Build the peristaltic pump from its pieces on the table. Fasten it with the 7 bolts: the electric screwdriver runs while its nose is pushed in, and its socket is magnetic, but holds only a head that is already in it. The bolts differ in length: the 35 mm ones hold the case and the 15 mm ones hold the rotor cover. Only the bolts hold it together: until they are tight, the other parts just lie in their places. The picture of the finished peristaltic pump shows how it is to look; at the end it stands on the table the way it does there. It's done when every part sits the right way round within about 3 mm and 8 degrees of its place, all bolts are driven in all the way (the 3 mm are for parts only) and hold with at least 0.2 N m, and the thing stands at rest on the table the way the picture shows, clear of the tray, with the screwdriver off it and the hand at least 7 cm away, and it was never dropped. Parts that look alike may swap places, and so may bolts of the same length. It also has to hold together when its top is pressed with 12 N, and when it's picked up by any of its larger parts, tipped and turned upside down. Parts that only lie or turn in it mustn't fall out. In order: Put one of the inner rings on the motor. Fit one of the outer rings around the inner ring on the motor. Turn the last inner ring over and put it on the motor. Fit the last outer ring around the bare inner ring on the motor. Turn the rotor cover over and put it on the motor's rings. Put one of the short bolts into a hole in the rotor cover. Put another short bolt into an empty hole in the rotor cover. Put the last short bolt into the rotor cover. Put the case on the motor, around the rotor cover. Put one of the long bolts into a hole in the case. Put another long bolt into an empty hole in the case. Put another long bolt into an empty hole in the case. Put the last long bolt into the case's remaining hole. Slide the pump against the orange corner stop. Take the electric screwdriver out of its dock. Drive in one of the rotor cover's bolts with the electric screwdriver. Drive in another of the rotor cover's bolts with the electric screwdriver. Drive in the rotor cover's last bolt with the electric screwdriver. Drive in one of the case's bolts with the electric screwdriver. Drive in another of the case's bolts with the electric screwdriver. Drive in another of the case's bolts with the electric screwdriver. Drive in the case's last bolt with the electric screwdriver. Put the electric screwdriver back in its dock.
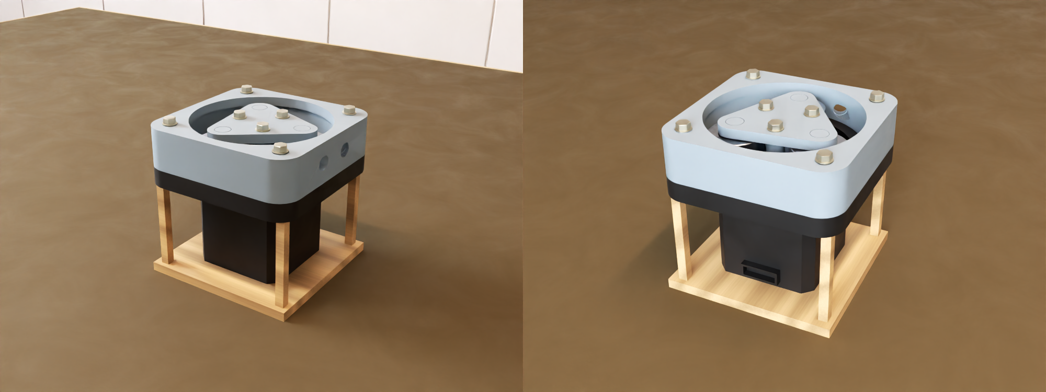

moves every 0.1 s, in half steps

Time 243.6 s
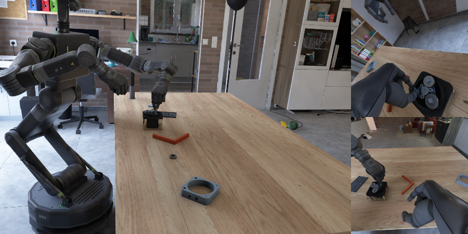C518 R445569558499581558599510488015t515526624i515568626m507543574r490540566l479539559e348557528 L483601612498600500536501593005t516468624i516439626m507456566r490458559l478459554e446558692

R483480496462488495500e500472493 Le500496500
R483480496462490495500
R485478497461490493500
R484480499463488494500
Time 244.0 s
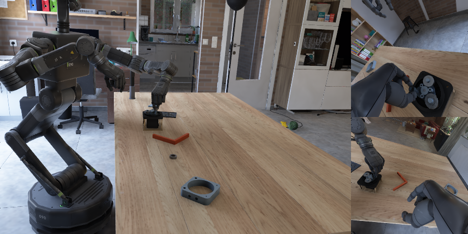C518 R442566555498595530600503494015t515526624i515568626m507543574r490540566l479539559e348552526 L483602611498600500536501593005t516468624i516439626m507456566r490458559l478459554e446558692

R485482497462490495500
R485484497465492495500
R487488498469492496500
R488490499475492497500
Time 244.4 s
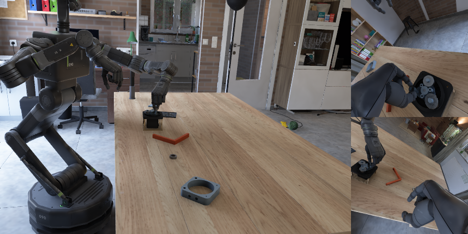C518 R439563554500600507600500500015t515526624i515568626m507543574r490540566l479539559e348549526 L483602611498600499536501593005t516468624i516439626m507456566r490458559l478459554e446558692

R493492500484494499500
R496492502491496499500
R498494503496500499500
R498496503497500501500
